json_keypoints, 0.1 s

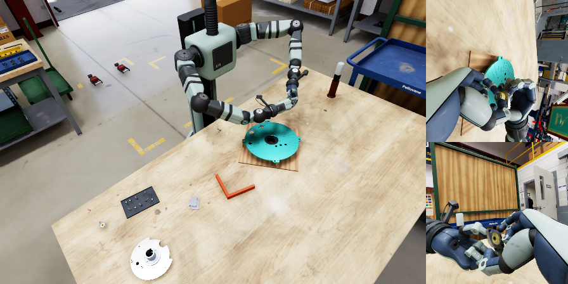R 545 75 151, -22 92 -32, 78 36 51, 22, tips 14 16 91, 14 64 92, 5 37 63, -8 34 56. L 545 68 155, 23 -93 30, -56 13 82, 5, tips 15 -27 90, 15 -51 91, 5 -38 53, -9 -36 47. Base. Camera 1137 -876 983, -56 41 -72, 65 75 -7
{"right": {"points": [572.1, -35.4, 189.5, 529.1, 67.7, 140.6, 561.8, 82.9, 162.2], "thumb": [13.5, 15.5, 90.8], "index": [13.7, 63.5, 91.7], "middle": [5.0, 36.8, 62.6], "ring": [-8.0, 34.1, 55.7]}, "left": {"points": [517.6, 178.7, 118.6, 537.8, 69.1, 164.7, 551.7, 66.0, 144.6], "thumb": [14.8, -27.0, 90.3], "index": [15.3, -51.1, 91.0], "middle": [5.3, -37.5, 52.7], "ring": [-8.8, -36.3, 46.9]}, "base": [0.0, 0.0, 0.000]}

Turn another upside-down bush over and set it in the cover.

{"right": {"points": [572.6, -35.1, 190.0, 529.8, 68.0, 141.3, 562.2, 83.2, 162.7], "thumb": [13.5, 16.9, 90.9], "index": [13.7, 62.8, 91.7], "middle": [5.0, 36.8, 62.7], "ring": [-8.0, 34.1, 55.8]}, "left": {"points": [517.6, 178.6, 118.6, 539.1, 68.7, 162.8, 550.4, 66.1, 146.5], "thumb": [15.5, -30.5, 88.6], "index": [16.1, -47.3, 89.7], "middle": [5.4, -37.3, 53.0], "ring": [-8.8, -36.4, 46.9]}}
